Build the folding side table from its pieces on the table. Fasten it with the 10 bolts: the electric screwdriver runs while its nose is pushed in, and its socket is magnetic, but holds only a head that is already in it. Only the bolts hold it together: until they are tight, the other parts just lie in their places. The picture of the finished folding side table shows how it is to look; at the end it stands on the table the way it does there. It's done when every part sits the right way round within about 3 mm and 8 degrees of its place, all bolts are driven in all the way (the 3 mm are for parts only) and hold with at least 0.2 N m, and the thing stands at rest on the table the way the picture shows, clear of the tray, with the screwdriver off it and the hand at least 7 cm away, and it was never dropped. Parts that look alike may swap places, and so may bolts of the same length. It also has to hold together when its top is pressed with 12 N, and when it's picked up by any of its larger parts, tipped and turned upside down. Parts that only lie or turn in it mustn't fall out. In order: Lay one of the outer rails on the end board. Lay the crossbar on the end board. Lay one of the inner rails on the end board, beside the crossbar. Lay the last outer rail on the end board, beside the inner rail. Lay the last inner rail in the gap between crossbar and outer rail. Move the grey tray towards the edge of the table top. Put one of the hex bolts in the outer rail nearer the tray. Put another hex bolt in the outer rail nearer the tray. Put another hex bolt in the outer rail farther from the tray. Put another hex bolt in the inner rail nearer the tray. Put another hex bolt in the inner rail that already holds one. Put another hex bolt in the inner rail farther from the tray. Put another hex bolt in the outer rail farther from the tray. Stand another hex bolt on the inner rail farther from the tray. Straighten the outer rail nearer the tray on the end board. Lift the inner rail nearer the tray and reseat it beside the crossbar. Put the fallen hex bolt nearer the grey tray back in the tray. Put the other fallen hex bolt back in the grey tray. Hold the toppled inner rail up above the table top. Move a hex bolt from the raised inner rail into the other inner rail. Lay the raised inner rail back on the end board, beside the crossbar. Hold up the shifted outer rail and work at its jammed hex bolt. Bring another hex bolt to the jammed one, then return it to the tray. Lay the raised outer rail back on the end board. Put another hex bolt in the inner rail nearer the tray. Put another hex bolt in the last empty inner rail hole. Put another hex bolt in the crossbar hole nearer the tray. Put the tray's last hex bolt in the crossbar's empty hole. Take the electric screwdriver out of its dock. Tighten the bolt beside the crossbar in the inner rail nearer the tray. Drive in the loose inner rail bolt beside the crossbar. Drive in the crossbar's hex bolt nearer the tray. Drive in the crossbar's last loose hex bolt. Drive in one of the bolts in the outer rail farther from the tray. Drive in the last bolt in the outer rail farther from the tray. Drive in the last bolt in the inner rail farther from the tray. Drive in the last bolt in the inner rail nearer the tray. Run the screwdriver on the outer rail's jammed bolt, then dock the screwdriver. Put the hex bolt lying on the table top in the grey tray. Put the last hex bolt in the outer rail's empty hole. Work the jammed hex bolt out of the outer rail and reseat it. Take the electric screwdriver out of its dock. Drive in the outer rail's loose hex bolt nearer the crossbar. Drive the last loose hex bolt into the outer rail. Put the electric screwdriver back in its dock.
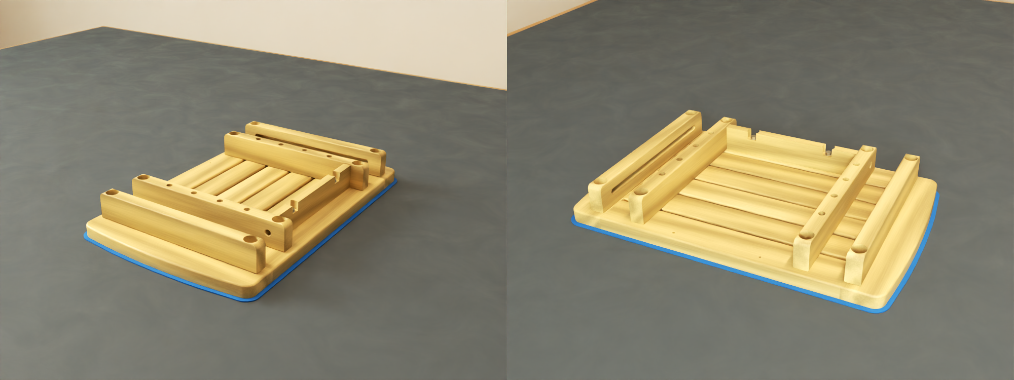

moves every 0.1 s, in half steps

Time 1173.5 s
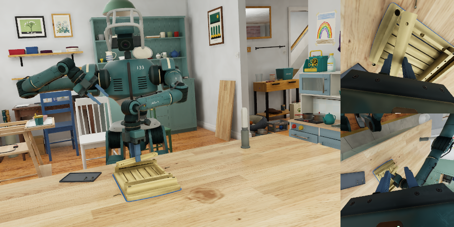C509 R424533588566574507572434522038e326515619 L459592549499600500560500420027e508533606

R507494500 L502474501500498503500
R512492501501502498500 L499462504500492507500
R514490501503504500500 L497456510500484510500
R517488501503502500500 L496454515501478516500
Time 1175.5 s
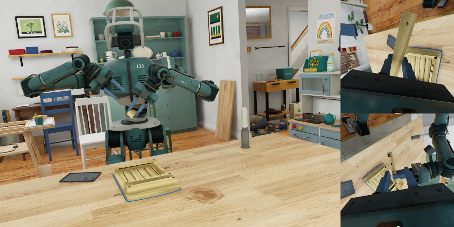C509 R443528589570571508570430510038e337513607 L456548576436577491577564498027e545536622

R516508502 L497458528512486517500
R514510501501502498500 L497462523509490512500
R510508500 L499470517505494506500
R507506500503502500500 L500478510502498504500
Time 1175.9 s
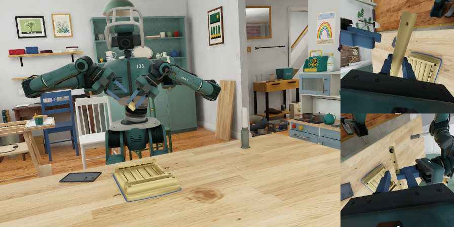C509 R446530589570571508570429508038e339514606 L455540581430571490570571509027e548535624

L499486504
R503502500500500500500
R500500500
hold
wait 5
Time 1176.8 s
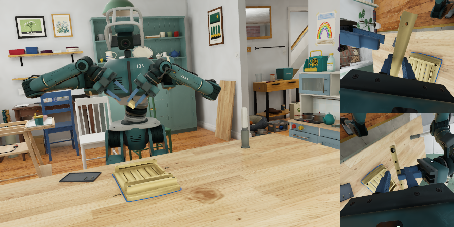C509 R446531589570571508570429508038e339514605 L455539581430571490570571509027e548535624

hold
hold
hold
hold
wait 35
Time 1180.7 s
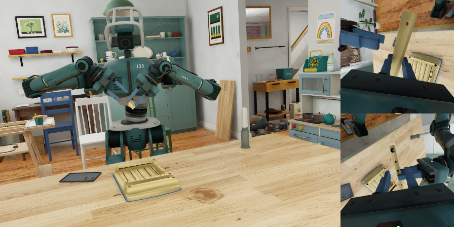C509 R446531589570571508570429508038e339514605 L455539581430571490570571509027e548535624

hold
hold
hold
hold
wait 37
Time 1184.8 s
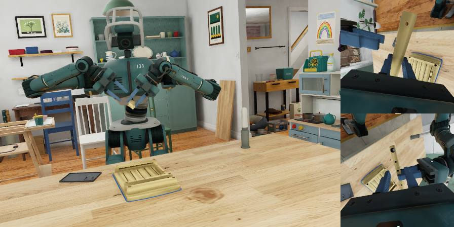C509 R446531589570571508570429508038e339514605 L455539581430571490570571509027e548535624

hold
hold
hold
hold
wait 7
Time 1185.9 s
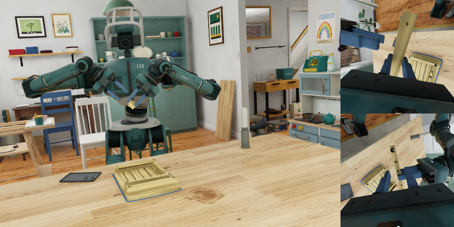C509 R446531589570571508570429508038e339514605 L455539581430571490570571509027e548535624

hold
hold
hold
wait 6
R513512500
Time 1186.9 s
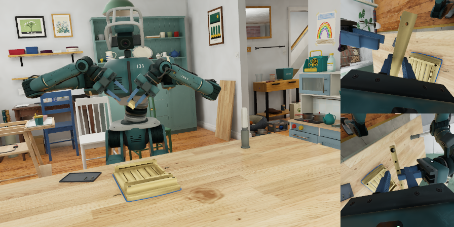C509 R447531589570571508570429508038e339514605 L455539582430571490570571509027e548535624

R531530499
R541540499
R542540501
R529530502
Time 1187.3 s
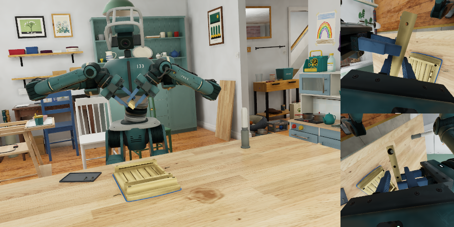C509 R455539590570571508570429508038e345517602 L455539581430571490570571509027e548535624

R512512501500500500500
hold
R500500500500500500462
hold
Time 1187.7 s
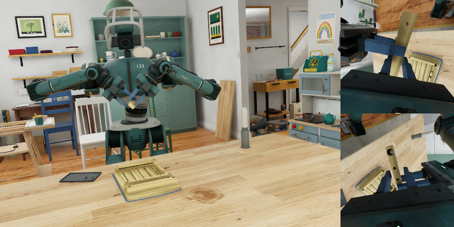C509 R456540590570571508570429508030e346518601 L455539582430571490570571509027e548535624

hold
hold
hold
hold
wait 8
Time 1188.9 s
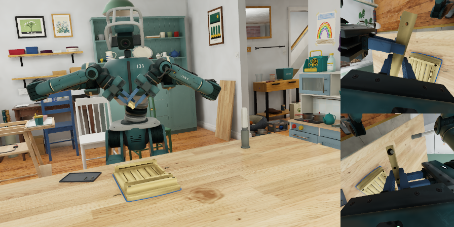C509 R456540590570571508570429508013e346518601 L455539582430571490570571509027e548535624

hold
hold
hold
L500500500500500500521
hold
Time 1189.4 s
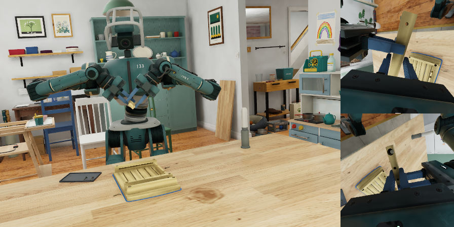C509 R456540590570571508570429508013e346518601 L455539582430571490570571509037e548535624

hold
hold
L504496501
L513486502
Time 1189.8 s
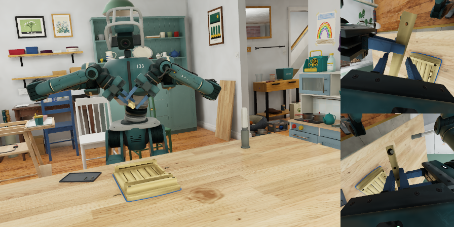C509 R456540590570571508570429508013e346518601 L456538582430571490570571509048e549535624

L531472506
L551460509
R501502498502502504500 L569460515
R503510490507506508500 L581478526
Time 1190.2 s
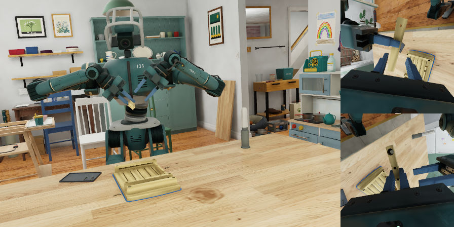C509 R456540589569572508572430506013e346518601 L468530584430570490570571509048e555531629

R507524478512514514500 L588500537
R511538468517524521500 L590516541
R515548461522532527500 L587522541
R515554456523538530500 L577524538
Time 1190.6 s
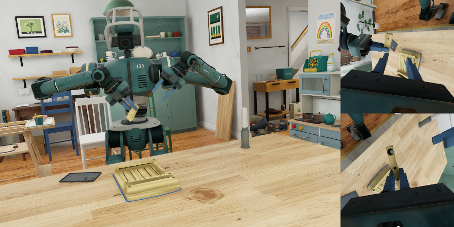C509 R458549582558581507581444482013e353517597 L487534593430570490570571509048e567531646

R515556454523540530500 L563522533
R513558452520542530500 L546516522
R512560454517542531500 L528510513
R511560456515544529500
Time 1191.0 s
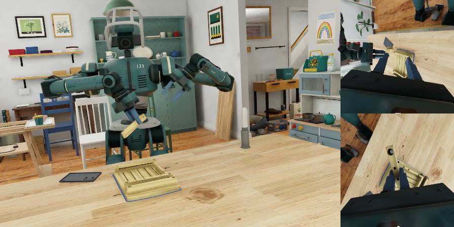C509 R461562572540592505580468450013e366515592 L495537598430571490570571509048e573529658

R511560458513544530500
R510560457511546528500e568494486 L500500500
R509558459508546529500 Le502496501
R509558459505546529500
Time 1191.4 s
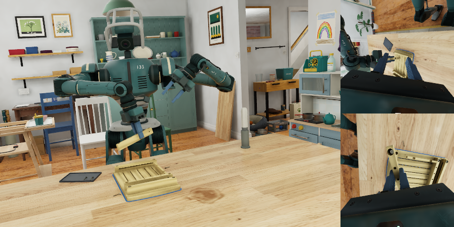C509 R463573564522597503566487426013e381514589 L495537598430571491570571509048e573530658

R511560463504546528500
R509568464501544526500
R509564469499536522500
R507560478499526514500
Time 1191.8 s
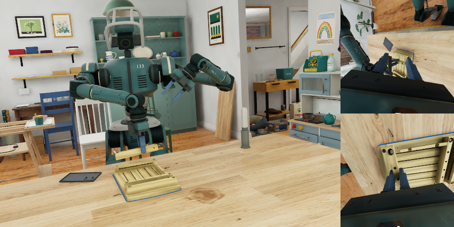C509 R466588556502600500538499408013e398518590 L495537598430571490570571509048e573529659

R505552484498516509500
R502540491
R501526498
hold
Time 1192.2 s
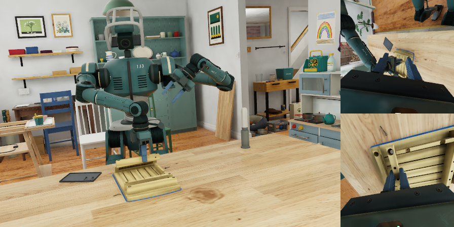C509 R466596555500600499534499406013e404523592 L495537598430571490570571509048e573529659

R502502501500500500500
hold
hold
hold
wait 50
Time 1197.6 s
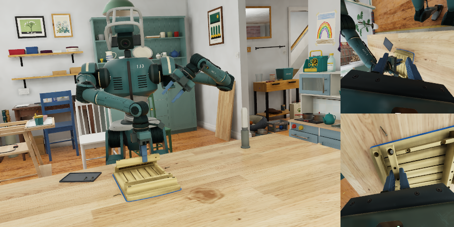C509 R466596555500600499534499406013e404523592 L495537598430571490570571509048e573529659

hold
hold
hold
hold
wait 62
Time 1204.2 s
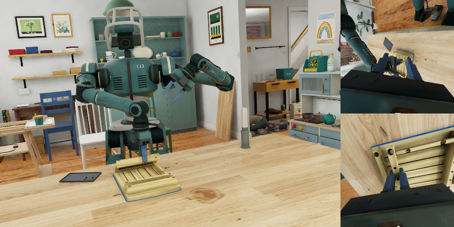C509 R466596555500600499534499406013e404523592 L495537598430571490570571509048e573529659

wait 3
R498500499
R497502500
R497506500503502500500
R497508500
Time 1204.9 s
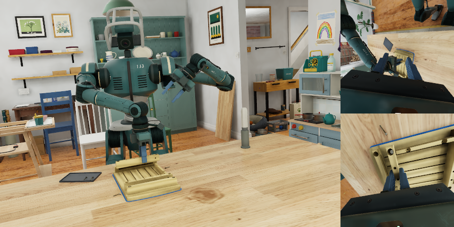C509 R466596555500600500533500406013e404523592 L495537598430571490570571509048e573529659

R500510500500500500500
R500510500
R502512501
R500512500
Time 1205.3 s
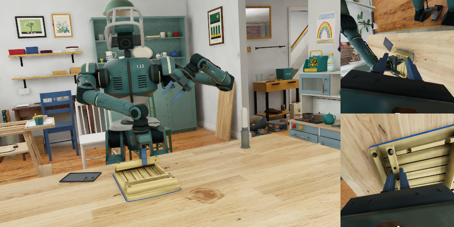C509 R466599555500600500533500406013e404525592 L495537598430571490570571509048e573529659

R500512500
R500510500
R500510500
R500512500
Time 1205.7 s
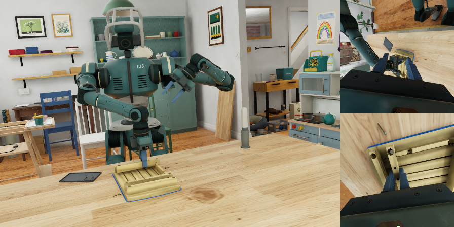C509 R466601555500600500533500406013e405526593 L495537598430571490570571509048e573529659

R500512500
R500510500
R501506498
R501504496
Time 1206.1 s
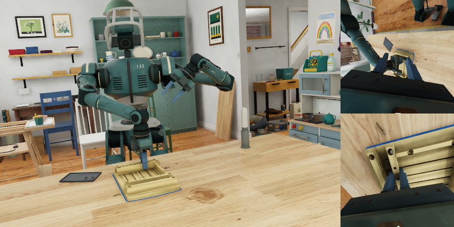C509 R466603555500600500533500406013e405527593 L495537598430571490570571509048e573529659

R501504496
R501506498
hold
R500504500
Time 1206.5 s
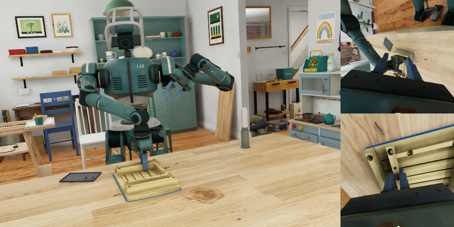C509 R466604554500600500533500406013e406528593 L495537598430571490570571509048e573529659

R500504500
R500506500
R500510500
hold
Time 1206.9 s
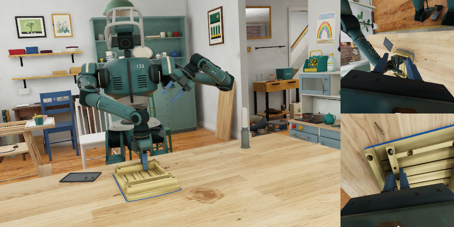C509 R466604554500600500533500406013e407528593 L495537598430571490570571509048e573529659

R500500500
hold
hold
hold
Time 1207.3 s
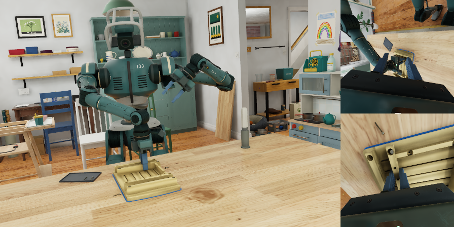C509 R466604554500600500533500406013e406528593 L495537598430571490570571509048e573529659

hold
hold
hold
hold
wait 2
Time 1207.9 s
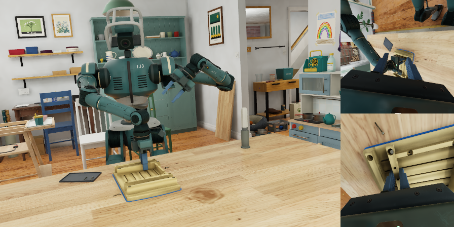C509 R466604554500600500533500406013e406528593 L495537598430571490570571509048e573529659

hold
R497502500
hold
hold
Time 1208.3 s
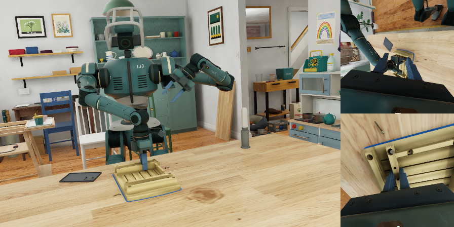C509 R466604554500600500533500406013e406528593 L495537598430571490570571509048e573529659

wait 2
R500500503
hold
R500502500
hold
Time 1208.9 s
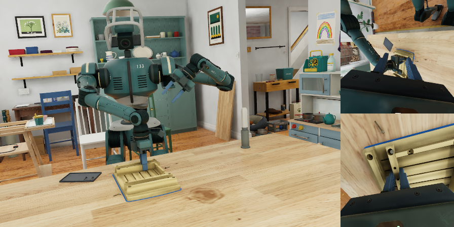C509 R466605554500600500533500406013e406528593 L495537598430571490570571509048e573529659

R500504500
hold
R502506501
hold
R502508501
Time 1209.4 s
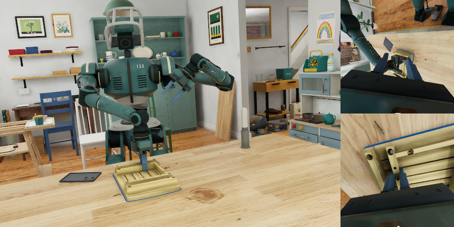C509 R466605554500600500533500406013e406528593 L495537598430571490570571509048e573529659

hold
hold
R500500500
hold
hold
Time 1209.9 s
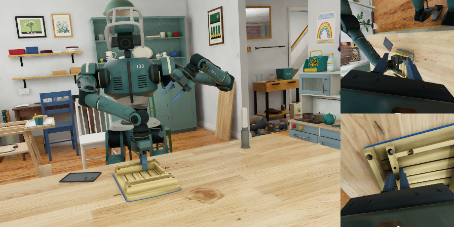C509 R466605554500600500533500406013e406528593 L495537598430571490570571509048e573529659

hold
hold
hold
hold
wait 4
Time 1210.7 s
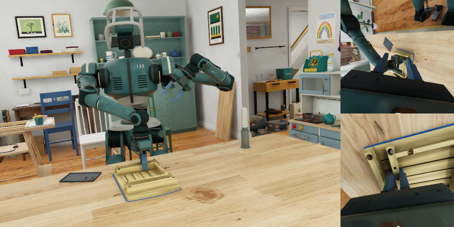C509 R466605554500600500533500406013e406528593 L495537598430571490570571509048e573529659

R502500501500500500514
R502500501500500500511
hold
hold
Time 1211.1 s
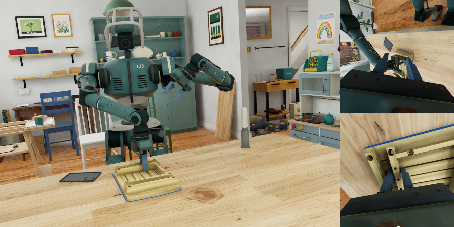C509 R466605554500600500533500406024e406528593 L495537598430571490570571509048e573529659

hold
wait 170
R501494498 L500500500498502499468
R501478498 L500500500495504496500
R496456502 L500502500492510494500
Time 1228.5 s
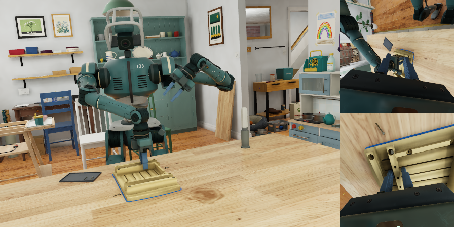C509 R466602554500600500533500406024e406527593 L495537598431572490571570506031e573529658

R487432508501500496500 L502502501487516490500
R476416515501500488500 L503502500482520487500
R461414525503500482500 L503502500482522484500
R449420534503500480500 L502502501482524484500
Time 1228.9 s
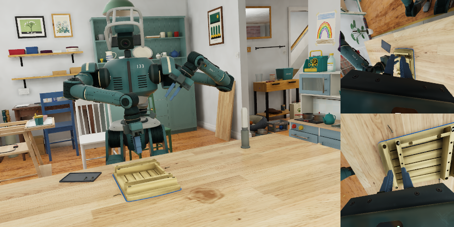C509 R460584558509600501533498406024e391518589 L496537598437577492577562486016e572529655

R443424539503500477500 L502502501484522485500
R440428542504500475500 L502502501487518488500
R437432543505500474500 L501502498492514491500
R433434542507500475500 L500500500494510495500
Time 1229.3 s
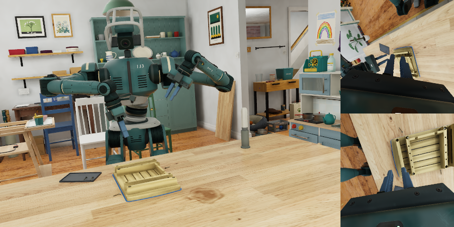C509 R446569567527596502532493406024e365513592 L496538598442581492579554471016e571529652

R433436542505500476500
R432434544504500475500 L502500501
R430436542504500475500
R431438541504500475500
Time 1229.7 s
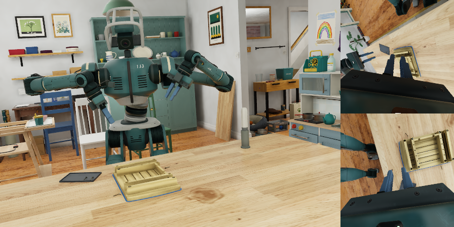C509 R431555576544590504531490405024e342512603 L496537598443581492579553470016e571529652

R430438542504500475500
R432438544504500475500
R436444542505500476500
R445454536505498481500
